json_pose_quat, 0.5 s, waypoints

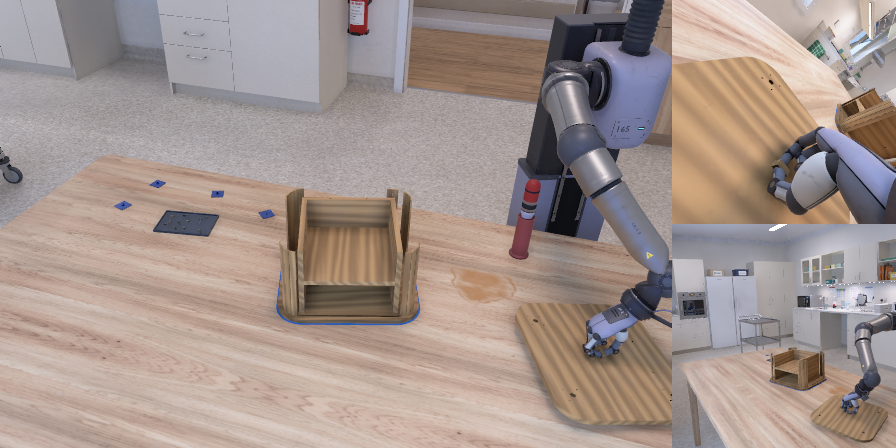R 572 -223 21, 0 4 -100, -2 -100 -4, 0, tips 15 31 91, 16 46 91, 5 38 53, -9 36 47. Base. Camera 1371 -843 912, -82 10 -56, 11 99 1
{"arm": {"position": [0.572, -0.223, 0.021], "rotation": [0.019, -1.000, 0.012, 0.001], "gripper": 0.000, "thumb": [0.015, 0.031, 0.091], "index": [0.016, 0.046, 0.091], "middle": [0.005, 0.038, 0.053], "ring": [-0.009, 0.036, 0.047]}, "base": [0.000, 0.000, 0.000]}

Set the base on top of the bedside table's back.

{"arm": {"position": [0.572, -0.224, 0.055], "rotation": [0.067, -0.998, 0.012, -0.001], "thumb": [0.018, 0.051, 0.077], "index": [0.020, 0.031, 0.080], "middle": [0.005, 0.038, 0.052]}}
